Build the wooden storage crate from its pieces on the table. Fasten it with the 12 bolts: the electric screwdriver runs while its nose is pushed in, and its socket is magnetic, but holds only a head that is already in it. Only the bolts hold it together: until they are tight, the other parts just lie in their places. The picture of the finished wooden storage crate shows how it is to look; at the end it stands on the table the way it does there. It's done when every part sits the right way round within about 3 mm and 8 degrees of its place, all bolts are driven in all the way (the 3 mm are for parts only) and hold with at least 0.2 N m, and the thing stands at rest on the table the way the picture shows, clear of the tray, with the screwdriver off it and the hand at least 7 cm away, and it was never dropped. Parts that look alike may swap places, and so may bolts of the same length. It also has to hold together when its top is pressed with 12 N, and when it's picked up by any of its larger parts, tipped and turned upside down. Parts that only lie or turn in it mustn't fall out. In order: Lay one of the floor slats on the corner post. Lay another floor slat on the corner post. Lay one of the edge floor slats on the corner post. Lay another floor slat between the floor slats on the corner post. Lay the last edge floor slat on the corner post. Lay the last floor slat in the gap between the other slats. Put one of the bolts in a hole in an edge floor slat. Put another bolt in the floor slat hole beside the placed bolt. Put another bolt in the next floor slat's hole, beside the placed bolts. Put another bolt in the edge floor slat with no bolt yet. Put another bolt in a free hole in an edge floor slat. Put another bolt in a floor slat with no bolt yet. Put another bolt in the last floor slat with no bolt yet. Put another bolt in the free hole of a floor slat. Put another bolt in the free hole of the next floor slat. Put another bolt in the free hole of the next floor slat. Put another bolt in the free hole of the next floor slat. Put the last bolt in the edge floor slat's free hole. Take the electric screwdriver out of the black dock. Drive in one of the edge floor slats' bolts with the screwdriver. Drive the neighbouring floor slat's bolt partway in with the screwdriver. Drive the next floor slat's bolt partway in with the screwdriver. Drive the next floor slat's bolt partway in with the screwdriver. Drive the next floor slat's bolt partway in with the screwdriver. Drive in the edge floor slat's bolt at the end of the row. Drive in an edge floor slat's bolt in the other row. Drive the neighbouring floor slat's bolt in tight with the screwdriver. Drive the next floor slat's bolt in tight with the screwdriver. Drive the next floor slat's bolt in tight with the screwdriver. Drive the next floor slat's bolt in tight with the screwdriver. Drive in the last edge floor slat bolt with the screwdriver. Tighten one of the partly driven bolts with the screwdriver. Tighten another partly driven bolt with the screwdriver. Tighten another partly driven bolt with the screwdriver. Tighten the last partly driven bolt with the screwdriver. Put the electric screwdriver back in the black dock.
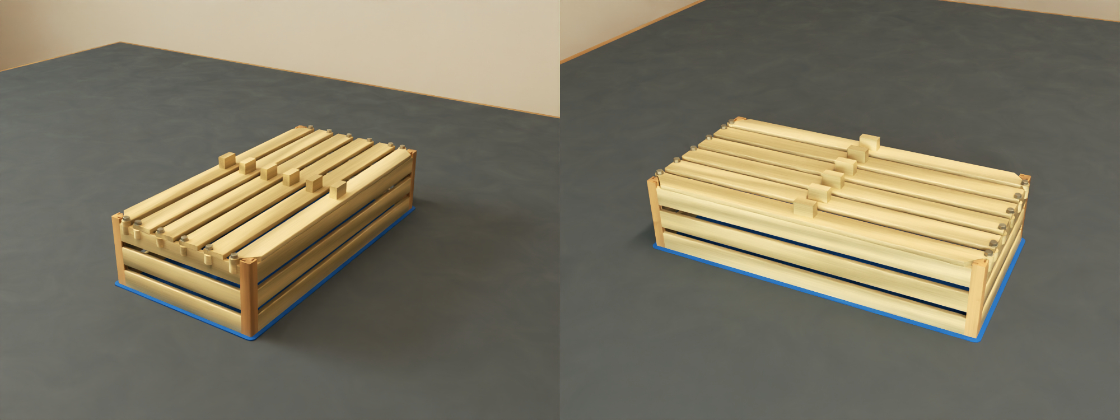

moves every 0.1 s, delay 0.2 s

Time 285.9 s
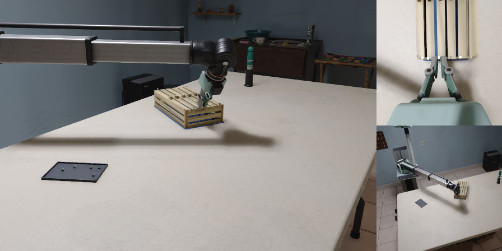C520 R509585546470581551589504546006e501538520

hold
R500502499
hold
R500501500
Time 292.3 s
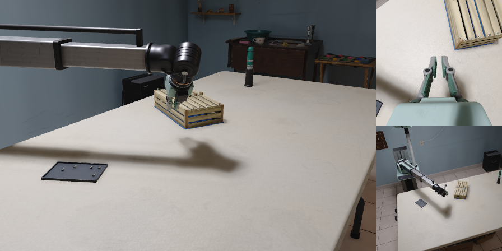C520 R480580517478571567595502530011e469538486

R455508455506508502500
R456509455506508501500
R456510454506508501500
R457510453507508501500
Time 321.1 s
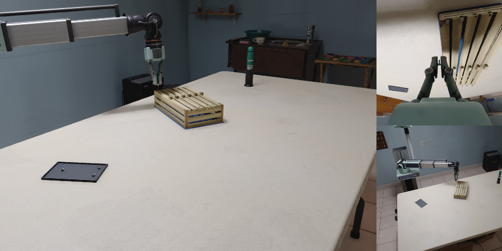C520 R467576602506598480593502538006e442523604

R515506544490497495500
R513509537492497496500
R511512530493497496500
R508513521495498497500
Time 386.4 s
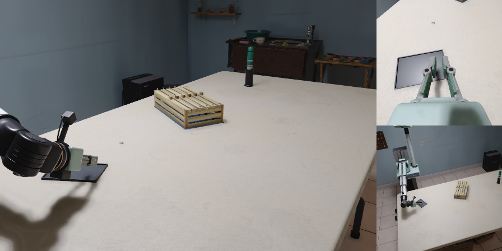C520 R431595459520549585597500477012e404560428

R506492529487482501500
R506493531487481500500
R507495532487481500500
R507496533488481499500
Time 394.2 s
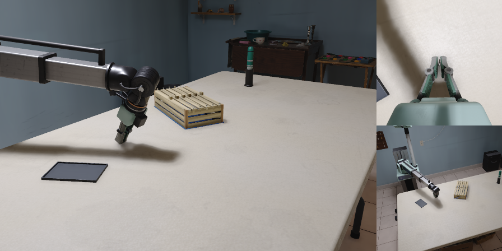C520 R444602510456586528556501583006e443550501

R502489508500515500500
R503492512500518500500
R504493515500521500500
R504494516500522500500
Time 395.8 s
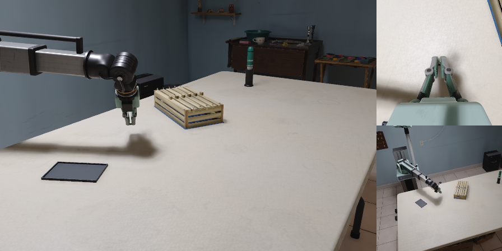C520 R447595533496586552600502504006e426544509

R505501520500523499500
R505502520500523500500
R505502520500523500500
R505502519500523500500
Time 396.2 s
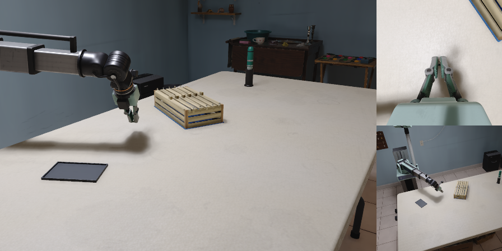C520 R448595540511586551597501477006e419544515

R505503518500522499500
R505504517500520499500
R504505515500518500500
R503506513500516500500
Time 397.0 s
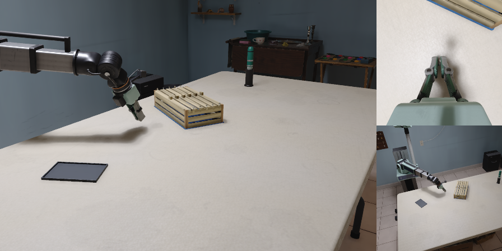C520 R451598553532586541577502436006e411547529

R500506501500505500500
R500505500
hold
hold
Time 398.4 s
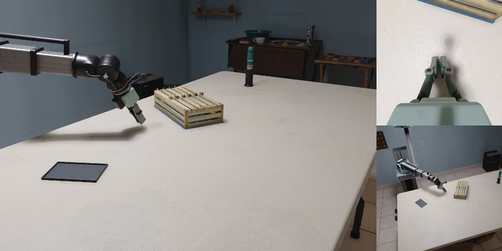C520 R452601554535586538571502430006e410549531

R500506501
R500505500
R500504500
R500503500
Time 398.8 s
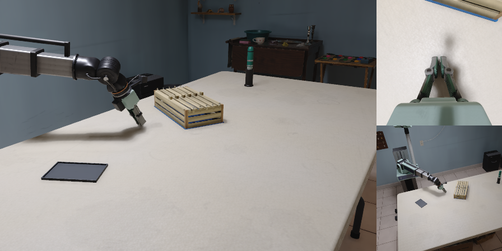C520 R452603554535586538571502430006e410551531

hold
hold
hold
hold
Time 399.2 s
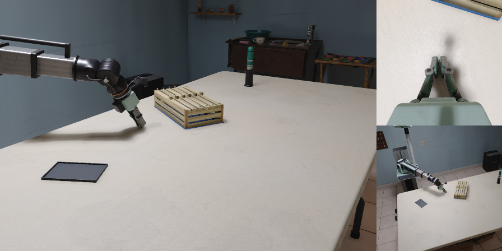C520 R452604554535586538571502430006e410551531

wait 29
R500500500500500500514
R500500500500500500505
hold
hold
hold
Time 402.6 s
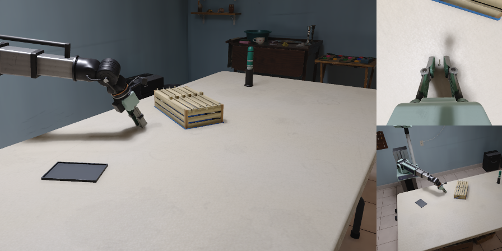C520 R452604554535586538571502430018e410551531

hold
R500498500
R500494499
R499488499501500499500
R499483500502500497500
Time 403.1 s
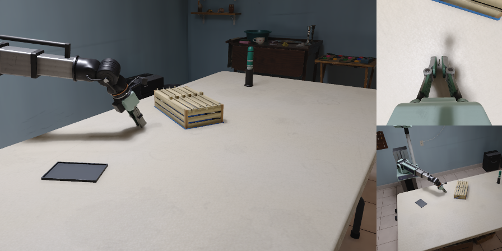C520 R452603554535586538571502430011e410551531

R499481500505500495500
R499481500508499492500
R499482499511499489500
R499481499514499487500
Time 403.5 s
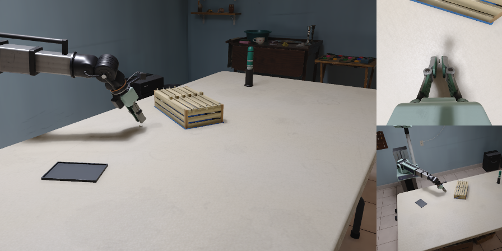C520 R451598554538583541571501430011e407547529

R498484499515499486500
R498490497515499485500
R497498497514499486500
R498507497513500487500
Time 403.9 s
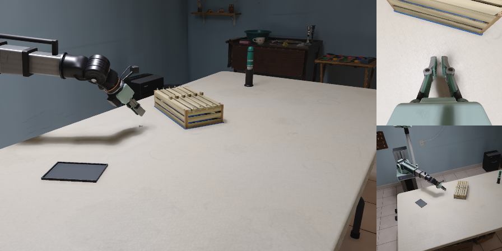C520 R451592554549569553573501431011e400550522

R498512498512500489500
R499514499510500490500
R499513499509500492500
R499512498507500493500
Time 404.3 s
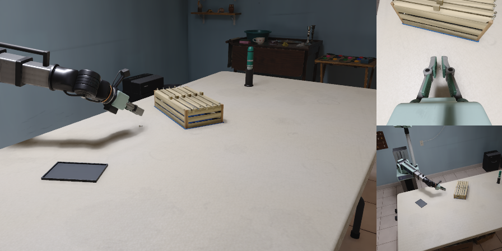C520 R450595553558552563573501432011e395560517

R500510499506500495500
R500508499504499496500
R500506500
hold
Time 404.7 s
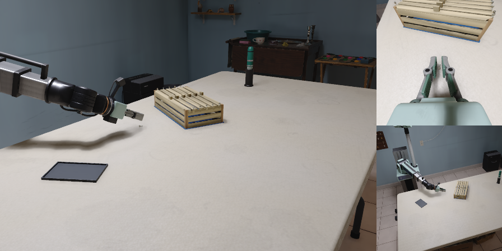C520 R450599552562542567573501432011e394567515

R500501500
hold
hold
hold
hold
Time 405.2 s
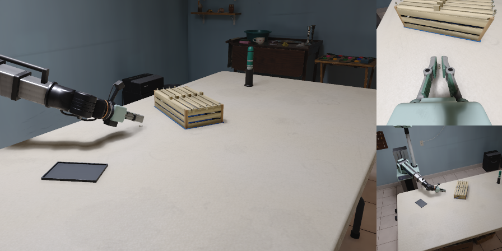C520 R450600552562540567574500432011e394568515

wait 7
R500502500500502500500
R500505500500505500500
R500507501500507500500
R500508501500508500500
R500508500500506500500
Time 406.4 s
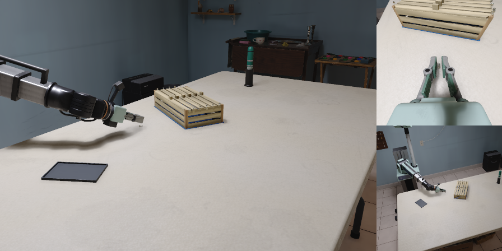C520 R450602552565540565571500429011e392569516

R500507500500504500500
R500506500
R499505500
R499504500
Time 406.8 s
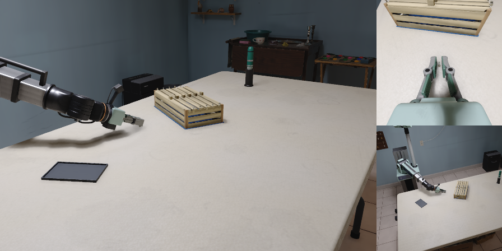C520 R450604553568540561567500425011e390571518

hold
hold
R500501500
hold
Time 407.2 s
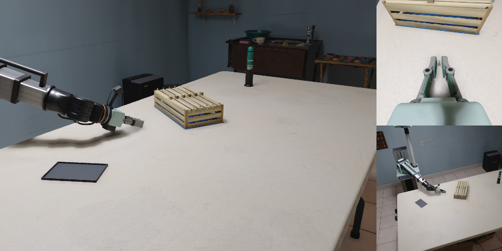C520 R450605553568540561566500425011e390572518

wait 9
R500500500500500500489
hold
hold
hold
hold
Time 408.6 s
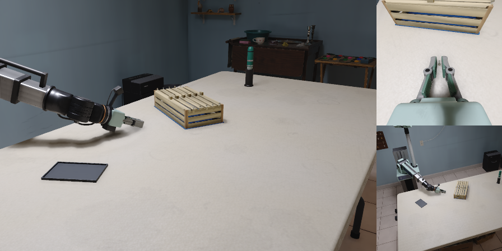C520 R450605553568540561566500425006e390572518

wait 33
R500497500
R500493500
R500485499
R500479499
R500472499
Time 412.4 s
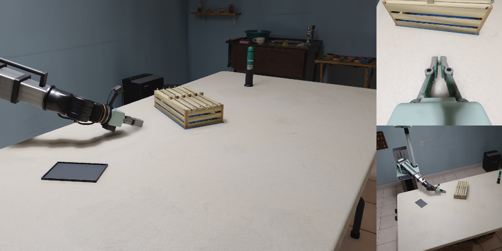C520 R450604553568540561566500425006e390570518

R500467499
R500465499
R500465499
R501468500
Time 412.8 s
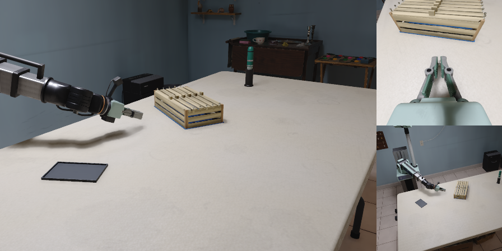C520 R450594552568541561566500425006e390561518

R501471500
R501477501
R501481501
R500488501
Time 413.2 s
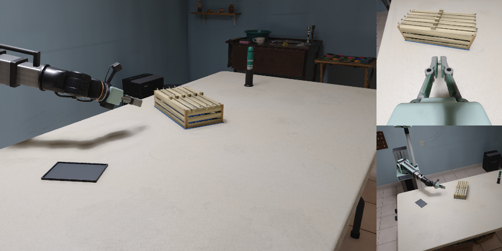C520 R450583552568541561566500425006e389553518

R500493501
hold
hold
hold
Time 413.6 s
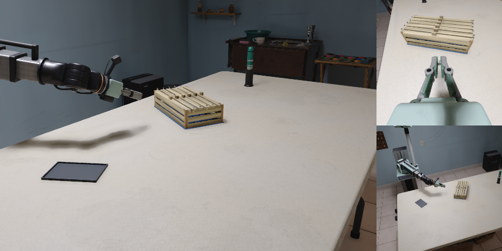C520 R450579553568540561566500425006e389550518

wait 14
B500502500
B500507500
B500515500
B499524500
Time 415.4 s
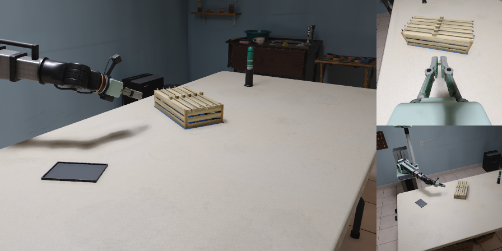C520 R451579554568540561566500425006e390550519

B499533500
B500541500
B500548500
B500554500
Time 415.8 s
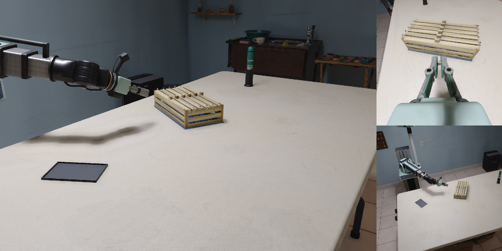C520 R458579565568540561566500425006e397550531

B500559500
B499563500
R500500500 B499566500
B500568500
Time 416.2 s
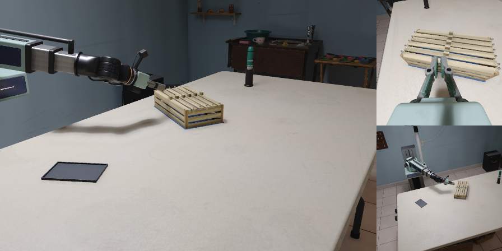C520 R472579586568540561566500425006e412550552

B500569500
B500569500
B499568501
B499566501
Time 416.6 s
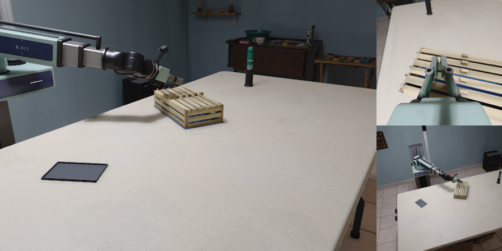C520 R490579611568540561566500425006e429550576

B500563500
B500558500
B500553500
B500547500
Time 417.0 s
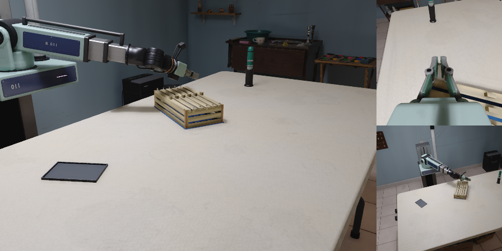C520 R505579634568540561567500425006e445550600

B500540500
B500532500
B500524500
B500516500
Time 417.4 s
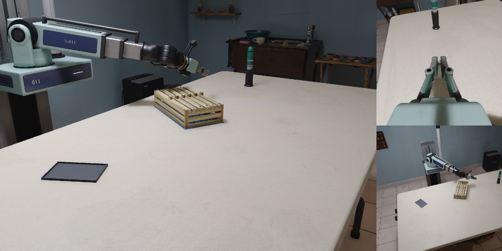C520 R515579649568541561567500425006e455550614

B500507500
hold
hold
hold
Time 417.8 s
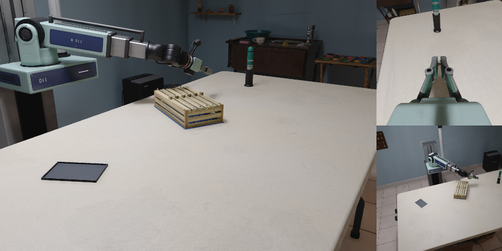C520 R518579652568540561567500425006e457550618

hold
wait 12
R499500499499499501500
R498500497498498503500
R496499496496497505500
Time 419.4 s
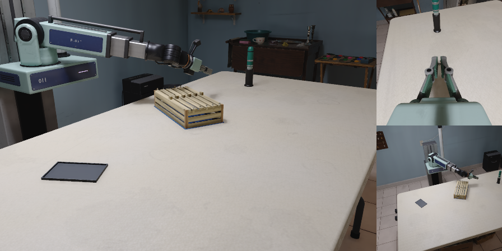C520 R518579652568540561567500425006e457550618

R493498495494496507500
R491498494491494509500
R489497492489493511500
R488498490487492512500
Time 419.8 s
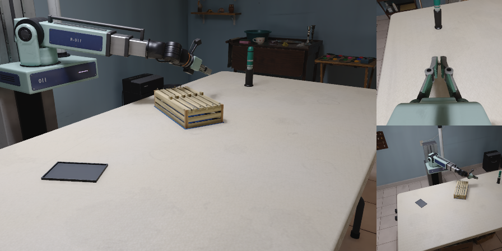C520 R516579651563548561569501428006e458546616

R487497489486491513500
R486497489485490513500
R486497489485490514500
R486497489484490513500
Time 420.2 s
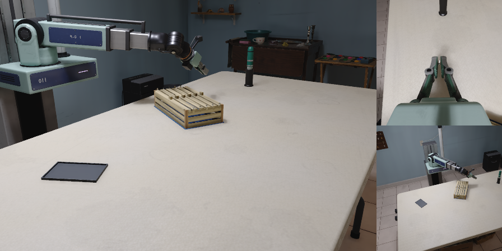C520 R512577647549564558576501435006e462537615

R485498489483490513500
R486497489483490512500
R486498489483491512500
R486498489482491511500
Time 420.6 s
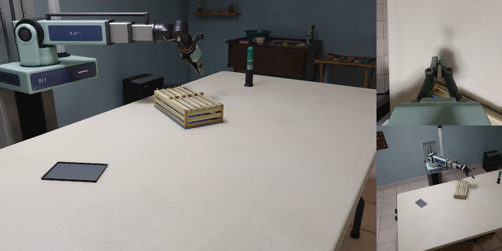C520 R506576643532581549583502444006e467529617

R485499490482490511500
R485498490482490510500
R485499490482490510500
R485500490481491509500
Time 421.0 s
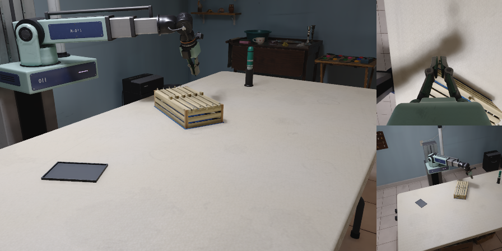C520 R501575639515593534589502454006e471523622

R485502490481490508500
R486503490481490508500
R486504491482491507500
R488506492483492506500
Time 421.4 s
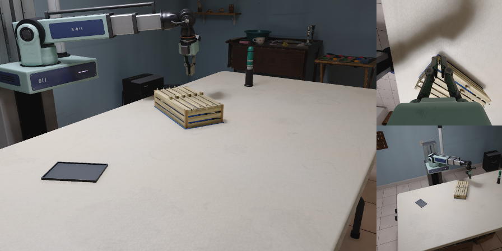C520 R496575636503599514593503464006e473521629

R489508493484492505500
R492510495485493504500
R494510497487494504500
R496509500489495503500
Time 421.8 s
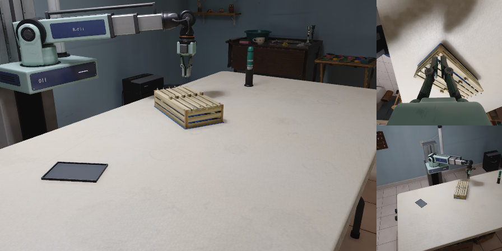C520 R492577633495600494596503473006e473524636

R498508501491496502500
R499508501493497501500
R500508501496498501500
R500508500498499501500
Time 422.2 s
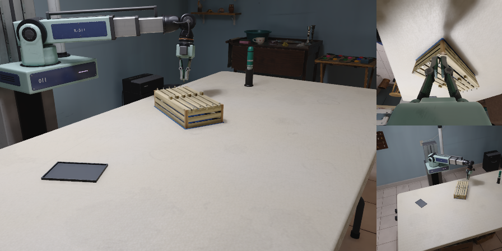C520 R491580633492598481597503478006e473527641

R500506500
R500505500
R500503500
R500503500
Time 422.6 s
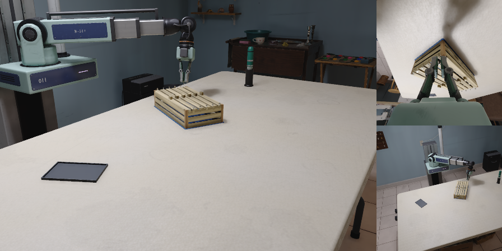C520 R491582633492597478598504479006e473529642

hold
hold
hold
hold
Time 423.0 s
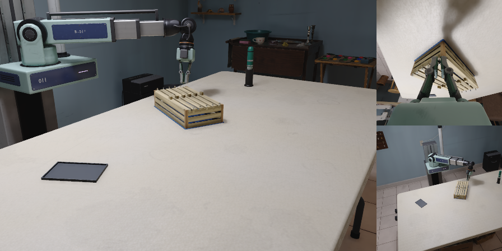C520 R491583633492597478598504479006e473530642

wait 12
R500501500
R499503500
R498506500
R499506500
R500505500
hold
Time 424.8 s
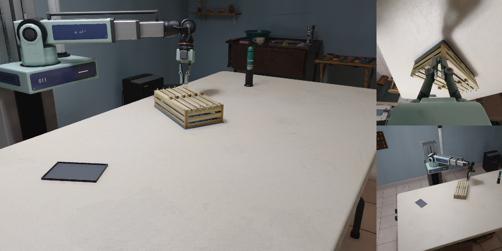C520 R491584633492597478598503479006e473531642

hold
hold
R500503500
hold
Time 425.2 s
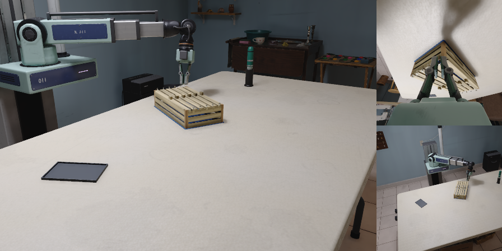C520 R491584633492597477598503479006e473531643

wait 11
R500502500
R500500500
R500498500
R500497500
hold
R500498500
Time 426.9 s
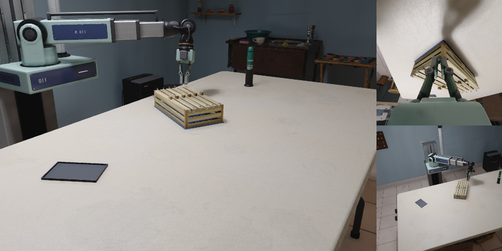C520 R491584633492597478598504479006e473531642

hold
hold
hold
hold
hold
